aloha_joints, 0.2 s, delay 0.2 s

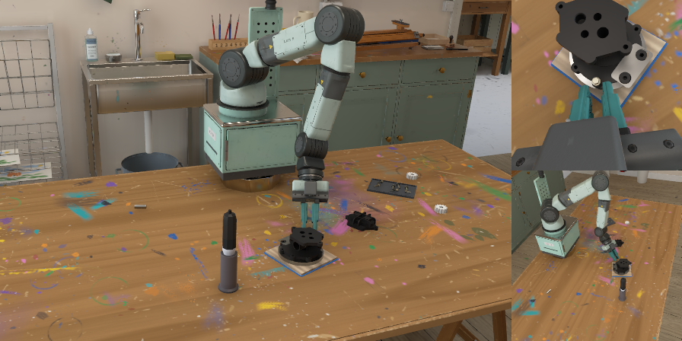R joints -29 58 -13 131 26 -39 25, 430 10 47, 57 -23 -79, -42 -91 -4, 17. Camera 1626 -619 775, -86 34 -39, 35 94 4
[-0.505, 1.010, -0.219, 2.294, 0.460, -0.675, 0.445, 0.18]

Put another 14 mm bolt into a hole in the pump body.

[-0.516, 0.850, -0.168, 2.362, 0.332, -0.514, 0.365, 0.21]
